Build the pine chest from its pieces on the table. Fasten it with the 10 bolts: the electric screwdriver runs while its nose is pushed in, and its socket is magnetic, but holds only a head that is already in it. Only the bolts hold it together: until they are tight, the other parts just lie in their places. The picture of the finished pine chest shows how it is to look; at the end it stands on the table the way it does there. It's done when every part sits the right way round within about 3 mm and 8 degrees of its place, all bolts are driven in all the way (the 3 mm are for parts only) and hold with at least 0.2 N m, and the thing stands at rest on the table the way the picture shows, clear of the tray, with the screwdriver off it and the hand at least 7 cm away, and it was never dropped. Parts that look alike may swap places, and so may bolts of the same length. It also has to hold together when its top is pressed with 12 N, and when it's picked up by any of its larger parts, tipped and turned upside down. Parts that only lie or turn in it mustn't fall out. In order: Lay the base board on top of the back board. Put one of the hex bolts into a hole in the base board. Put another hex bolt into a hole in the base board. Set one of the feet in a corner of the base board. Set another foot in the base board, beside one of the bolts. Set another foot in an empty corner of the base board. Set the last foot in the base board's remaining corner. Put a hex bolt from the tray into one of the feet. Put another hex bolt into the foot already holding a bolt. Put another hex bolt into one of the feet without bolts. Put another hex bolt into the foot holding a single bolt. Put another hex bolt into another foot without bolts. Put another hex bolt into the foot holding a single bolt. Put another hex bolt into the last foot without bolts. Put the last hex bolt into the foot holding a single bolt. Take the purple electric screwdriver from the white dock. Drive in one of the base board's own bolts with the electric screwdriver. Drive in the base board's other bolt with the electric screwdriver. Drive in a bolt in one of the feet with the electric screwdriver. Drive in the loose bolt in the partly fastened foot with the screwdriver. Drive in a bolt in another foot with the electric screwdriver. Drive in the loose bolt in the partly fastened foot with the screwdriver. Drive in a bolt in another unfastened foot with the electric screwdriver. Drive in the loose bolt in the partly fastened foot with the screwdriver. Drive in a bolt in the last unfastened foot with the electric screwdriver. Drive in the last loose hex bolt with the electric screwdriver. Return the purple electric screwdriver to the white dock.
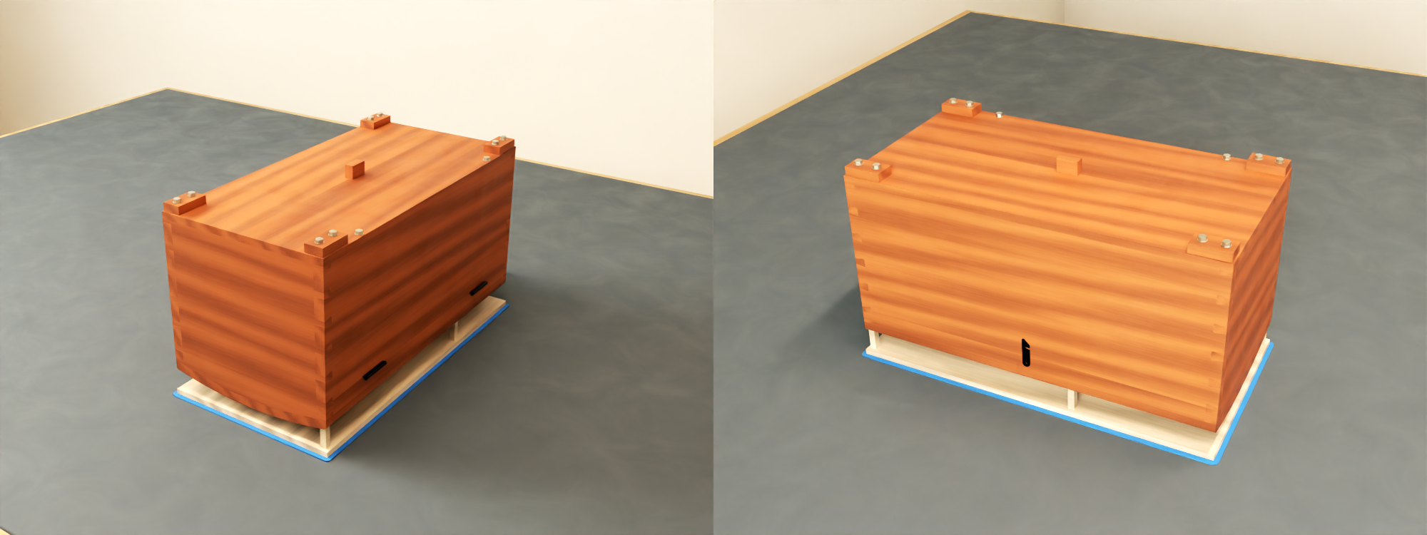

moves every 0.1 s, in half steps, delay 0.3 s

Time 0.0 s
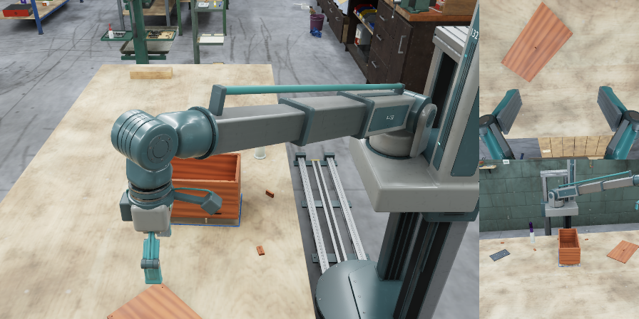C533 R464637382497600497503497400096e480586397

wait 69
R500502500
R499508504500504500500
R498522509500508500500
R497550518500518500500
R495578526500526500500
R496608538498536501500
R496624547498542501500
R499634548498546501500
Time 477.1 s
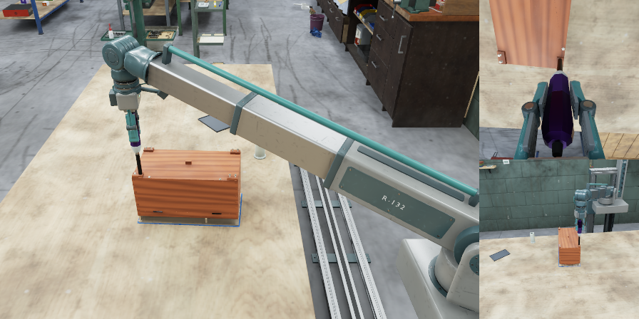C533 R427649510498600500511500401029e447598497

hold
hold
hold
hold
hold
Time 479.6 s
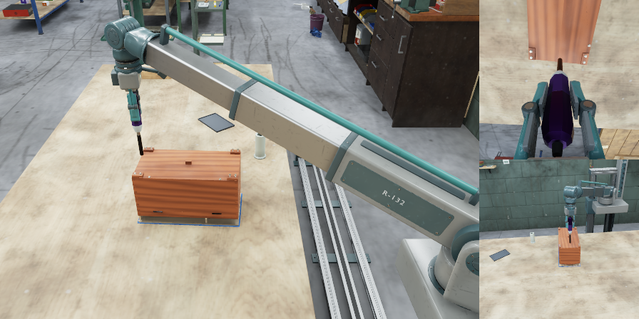C533 R426642529498600500511500401029e445591513

R493502541
hold
R498500509
hold
hold
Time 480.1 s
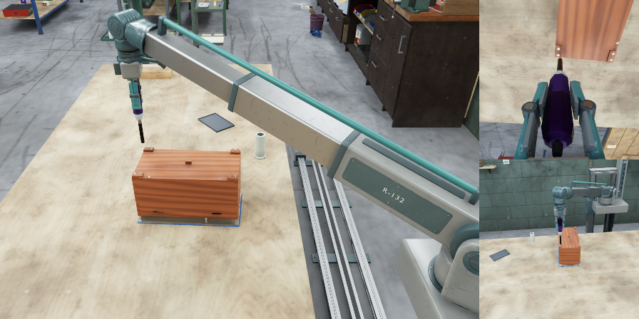C533 R424642545498600500511500401029e442590529

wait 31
R502500499
R506502498
R508508500
R513514501
R511518501
R509516502
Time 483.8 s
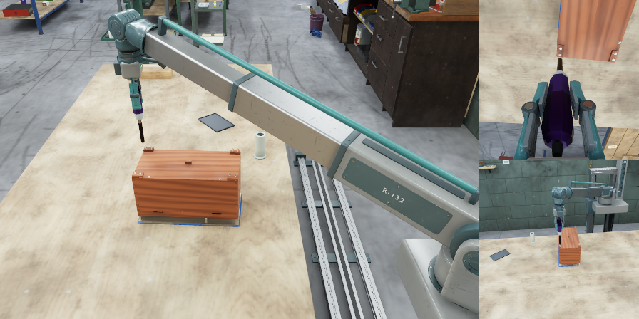C533 R424642545498600500511500401029e442591530

R504510501
hold
hold
R502500499
hold
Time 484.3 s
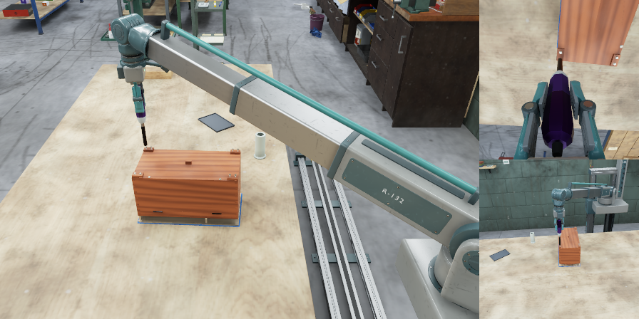C533 R425645546498600500511500401029e444594530

hold
R500498500
hold
hold
R500502500
R500504500
R500506500
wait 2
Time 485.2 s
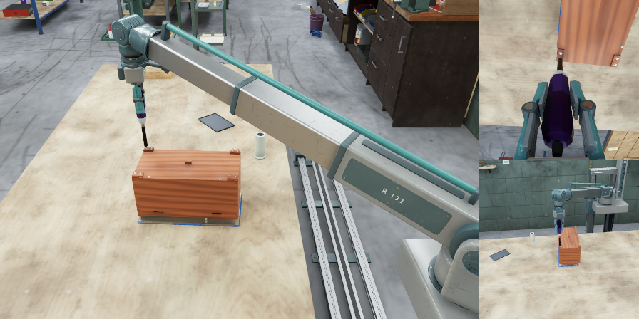C533 R426646546498600500511500401029e444594530

R500498500
hold
hold
hold
hold
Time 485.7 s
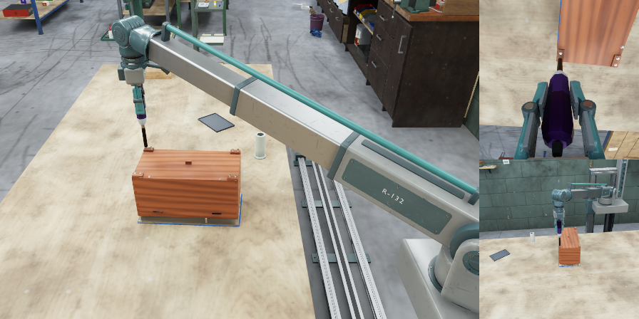C533 R425647546498600500511500401029e444595530

R500498500500496500500
R501498498500482500500
R501500498500460500500
R501500498500432500500
R499502498500424500500
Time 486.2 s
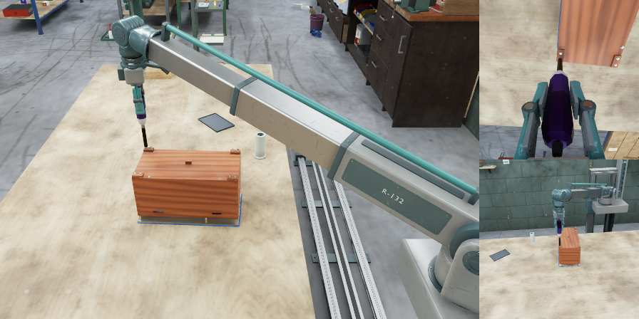C533 R425647546498600500512500401029e444595530

R500502500500458500500
R500502500500510500500
R500502500500572500500
R500500500500612500500
R501500502500628500500
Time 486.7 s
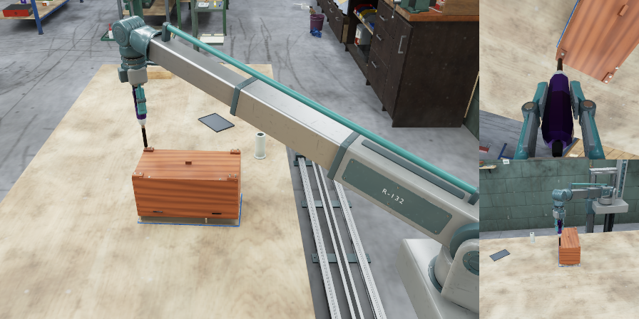C533 R425647545498600500545501411029e444595529

R501500502499606498500
R500500500500534500500
R498500501500470500500
R498500501500440500500
R498500501500444500500
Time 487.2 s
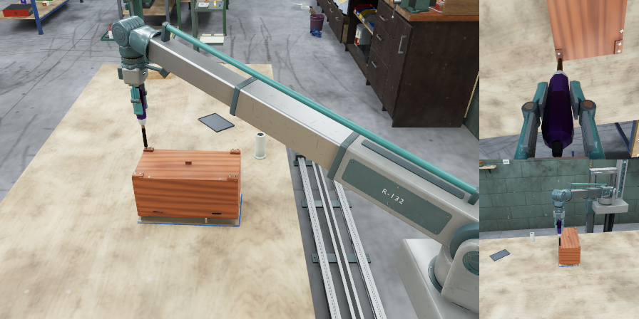C533 R426647545498600500482500402029e444595530

R498500501500464500500
hold
hold
hold
hold
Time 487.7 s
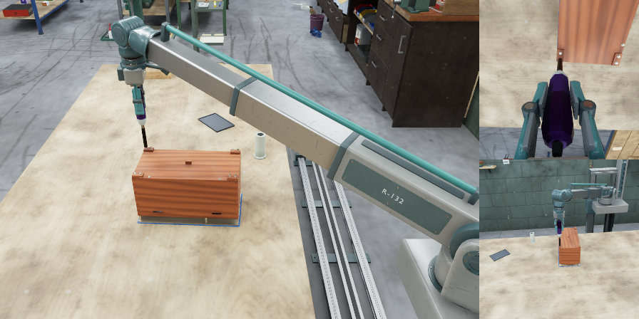C533 R425647546498600500508500400029e444595530

hold
hold
hold
hold
hold
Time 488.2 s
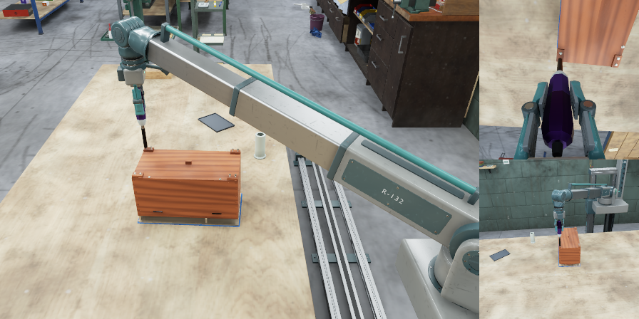C533 R425647546498600500511500401029e443595530

hold
hold
R502502499
R502508499
R502514499
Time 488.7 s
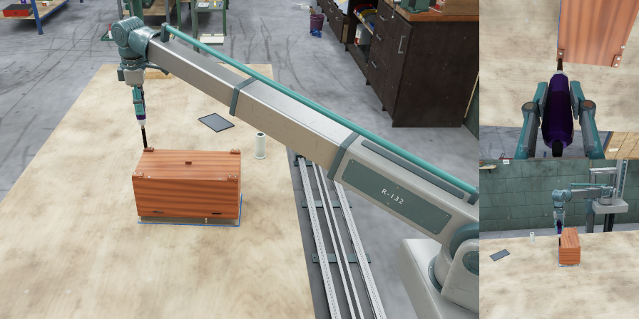C533 R425647546498600500511500401029e443595530

R502518499
hold
hold
hold
R500512500
